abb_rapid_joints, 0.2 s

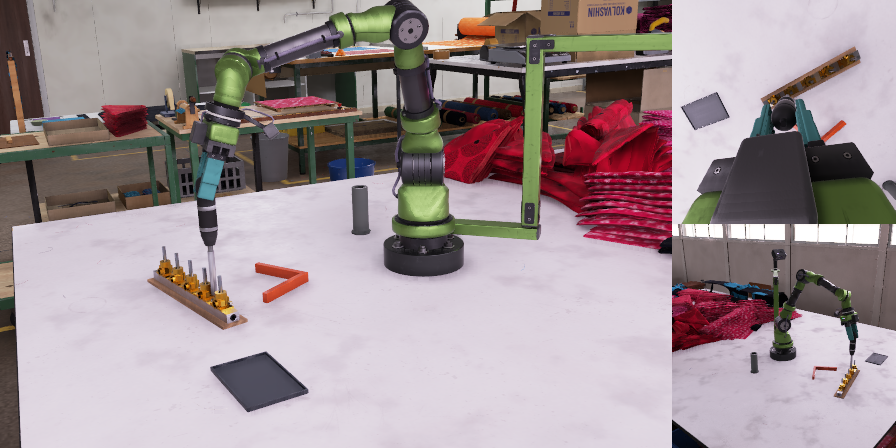R joints -12 22 -64 97 6 64 -26, 351 -303 232, 22 -25 -94, -76 -65 0, 33. Camera 1451 399 540, -89 -36 -29, -37 93 -4
MoveAbsJ [-11.9,21.8,-64.3,97.3,6.0,64.2,-25.9], vmax, fine, tool0;
g_MoveTo 33.2;

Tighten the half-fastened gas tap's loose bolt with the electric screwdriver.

MoveAbsJ [-11.8,22.0,-64.1,98.0,6.5,63.4,-25.8], vmax, fine, tool0;
g_MoveTo 0.0;
